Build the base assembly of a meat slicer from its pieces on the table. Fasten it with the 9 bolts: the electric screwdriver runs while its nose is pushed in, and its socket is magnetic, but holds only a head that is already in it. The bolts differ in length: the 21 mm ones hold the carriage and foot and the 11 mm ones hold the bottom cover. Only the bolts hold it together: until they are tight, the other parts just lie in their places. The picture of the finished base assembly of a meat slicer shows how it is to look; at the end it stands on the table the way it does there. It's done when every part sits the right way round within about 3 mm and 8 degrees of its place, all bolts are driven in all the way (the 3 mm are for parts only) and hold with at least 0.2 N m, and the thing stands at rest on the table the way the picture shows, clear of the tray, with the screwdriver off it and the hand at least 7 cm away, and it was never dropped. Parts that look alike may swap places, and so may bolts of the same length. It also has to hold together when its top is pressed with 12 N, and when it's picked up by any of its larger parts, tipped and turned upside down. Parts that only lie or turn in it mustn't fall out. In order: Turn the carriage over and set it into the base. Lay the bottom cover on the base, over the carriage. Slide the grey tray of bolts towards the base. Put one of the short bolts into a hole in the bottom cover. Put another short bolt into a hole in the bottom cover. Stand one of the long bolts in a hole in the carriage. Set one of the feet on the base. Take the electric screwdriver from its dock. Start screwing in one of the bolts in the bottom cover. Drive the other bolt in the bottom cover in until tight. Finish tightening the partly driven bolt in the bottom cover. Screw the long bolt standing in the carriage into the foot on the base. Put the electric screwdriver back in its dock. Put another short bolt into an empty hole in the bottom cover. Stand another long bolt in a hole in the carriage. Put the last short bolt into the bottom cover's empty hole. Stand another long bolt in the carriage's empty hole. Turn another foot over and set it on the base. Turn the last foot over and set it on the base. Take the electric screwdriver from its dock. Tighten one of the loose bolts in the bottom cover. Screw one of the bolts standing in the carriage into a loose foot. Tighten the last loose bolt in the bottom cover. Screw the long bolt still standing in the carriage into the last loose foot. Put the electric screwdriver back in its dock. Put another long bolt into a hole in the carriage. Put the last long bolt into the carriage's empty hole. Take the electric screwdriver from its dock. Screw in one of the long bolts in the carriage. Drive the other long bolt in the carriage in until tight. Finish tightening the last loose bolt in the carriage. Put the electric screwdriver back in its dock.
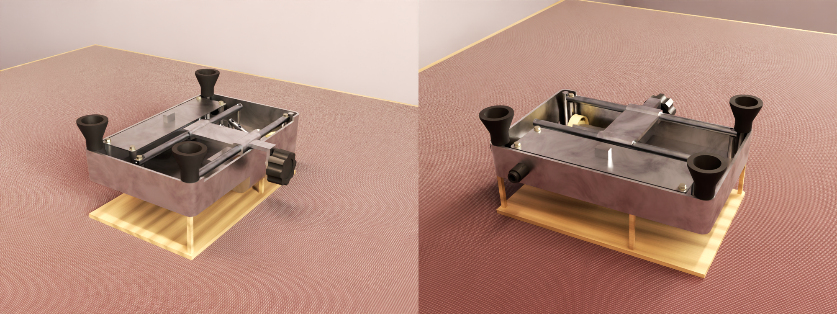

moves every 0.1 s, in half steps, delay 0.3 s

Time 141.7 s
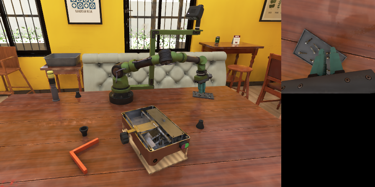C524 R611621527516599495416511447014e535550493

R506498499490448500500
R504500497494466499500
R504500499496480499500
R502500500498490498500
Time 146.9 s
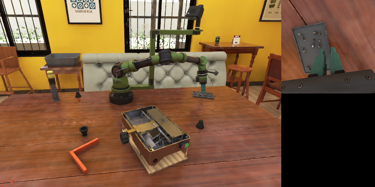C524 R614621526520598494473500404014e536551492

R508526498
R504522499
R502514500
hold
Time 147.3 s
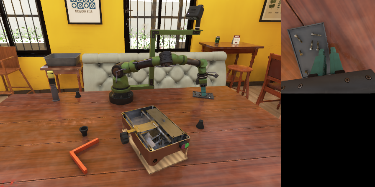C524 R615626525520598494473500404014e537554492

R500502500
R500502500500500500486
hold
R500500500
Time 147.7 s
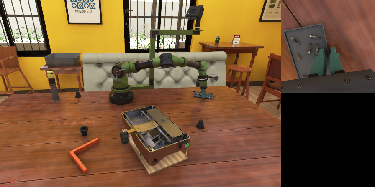C524 R616630525520598494473500404014e537556493

hold
hold
hold
hold
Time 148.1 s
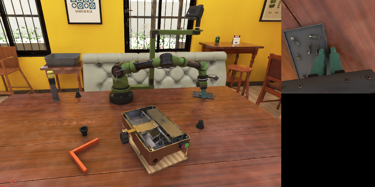C524 R616630525520598494473500404009e537556493

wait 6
R495500495
R488498488
R477498478
R469498467
R461500457e474484452
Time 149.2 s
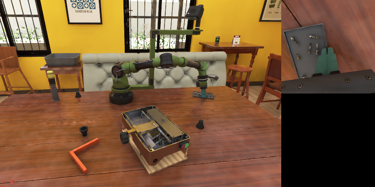C524 R616630525521598495473500404003e537555492

R457502445
R454502442
R455500444
R455496444
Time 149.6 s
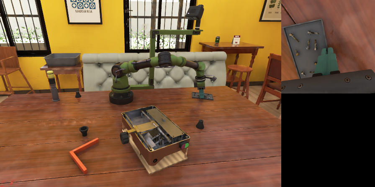C524 R610629521521598496474502404003e533552485

R454498450
R458504459500500502500e464490460
R502500502500500500500
hold
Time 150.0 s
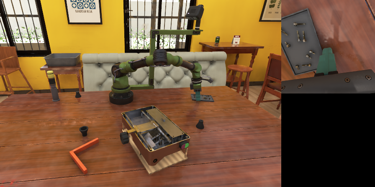C524 R600629510521598494473500404000e525547475

hold
hold
hold
hold
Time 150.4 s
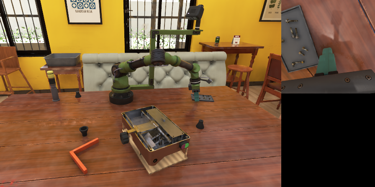C524 R598629507521598494473500404000e523546473

hold
hold
hold
hold
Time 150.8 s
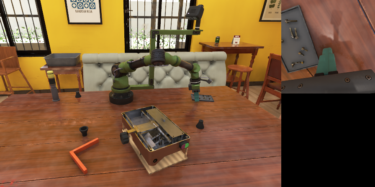C524 R598629507521598494473500404000e523546473

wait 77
R500500500500500500514
R500496502500500502513
R499492504501498504500
R501490514502494512500
R501490528505488524500
R501494535505486526500
R500498531504488522500
R499500518503492516500
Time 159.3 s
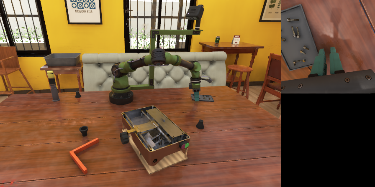C524 R598627509516599496475500403013e524547475

R500500508
hold
hold
hold
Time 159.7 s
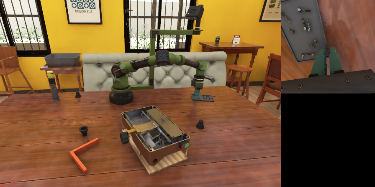C524 R598626515500600500484500401013e530550482

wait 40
R500504500
R500506498
R500510498
R500514498
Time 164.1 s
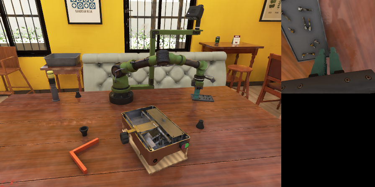C524 R598626515500600500484500401013e531550482

R500514500500498500500
R500514500
R500510500
R500506500
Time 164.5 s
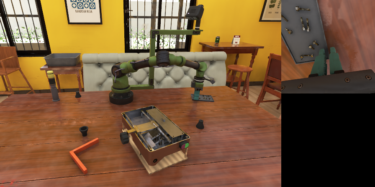C524 R598629515499600500484500401013e531551482

hold
hold
R500500500500500500487
hold
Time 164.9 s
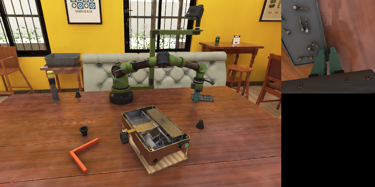C524 R598631515500600500485500401013e531552482

hold
hold
hold
hold
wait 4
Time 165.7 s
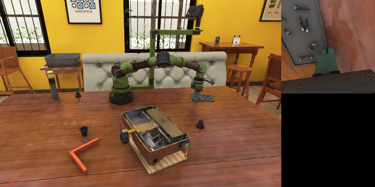C524 R598631515500600500485500401003e531552482

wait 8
R497500496
R495500493
R490500490
R485500487
R481500485
R478500480
R473500477
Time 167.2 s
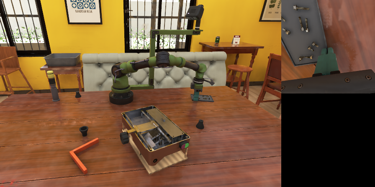C524 R597631514500600500485500401003e531551481

R470502473
R468502472
R463502468
R463502468e474492470
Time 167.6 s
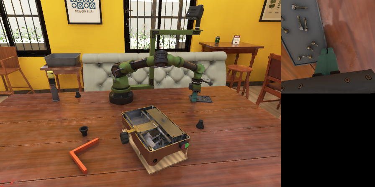C524 R593631511501600501485501401003e528549477

R463502468
R463502466
R463504464
R463504466
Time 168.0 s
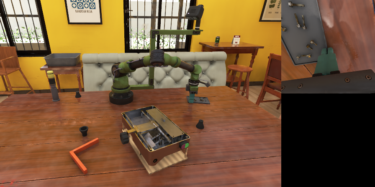C524 R586631506501600501486501401003e522547471

R461502467
R461502467
R463502468
R463502468
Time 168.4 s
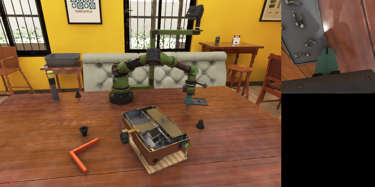C524 R580631500501600501486501401003e516545466

R463504466
R463504466e470494479
R459504465
R461504467
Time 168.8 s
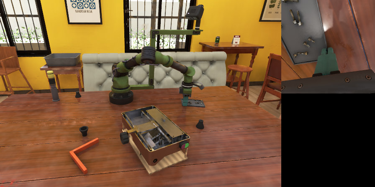C524 R573631494502600501486501401003e510542462

R461504467
R461504467
R461504467
R461504469
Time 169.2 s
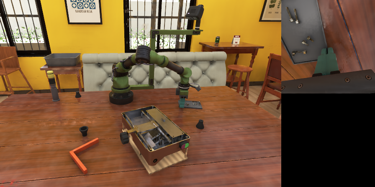C524 R566631488501600501486501401003e503540459

R461504467e467496486
R461504467
R463504468
R461504469
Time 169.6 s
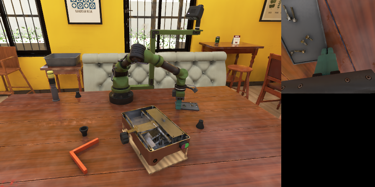C524 R560631483501600500486500401003e496538456

R464504472
R468504473
R473498477
R476498480
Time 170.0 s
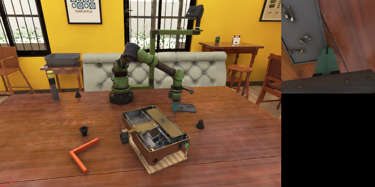C524 R553631477501600500486501401003e489537454

R483498487
R486498490
R490498492
R495504495500502500514
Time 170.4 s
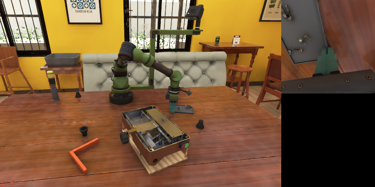C524 R549631474500600501486501401003e484536453

R495504497498502502510
hold
hold
hold
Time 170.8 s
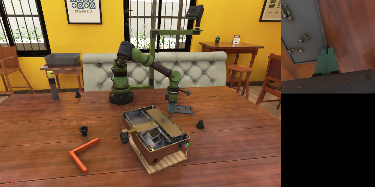C524 R548631472500600500485500401005e483535453

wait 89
R496502503
R496496503
R496488503
R498478502500506502500e492494502
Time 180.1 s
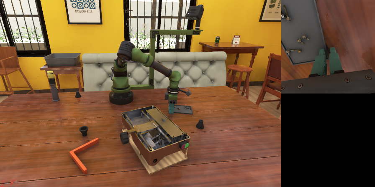C524 R547631472500600499485499401013e483535453

R498472502500516502500
R498476502499532504500
R499482504499548504500
R499492506499562506500
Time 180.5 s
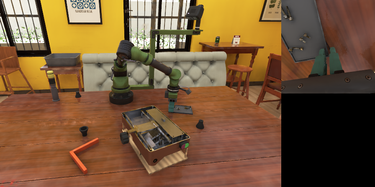C524 R547628472499600499481499402013e482534454

R499500506499572506500
R500502508497576507500e515500505
R500502508497576507500
R501502506495578507500
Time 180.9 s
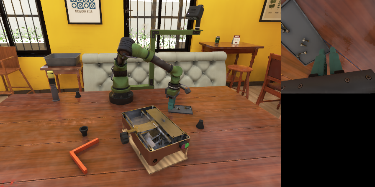C524 R547624473495600500444497417013e483531456

R501502504495578507500
R501500504493576505500
R501500506493576505500e512496508
R501500506493576505500
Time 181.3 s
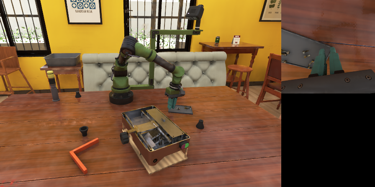C524 R547625475490599501407491463013e486530458

R501500504491576506500
R501498504491576504500
R503498504491576504500e508496509
R503500504491576504500
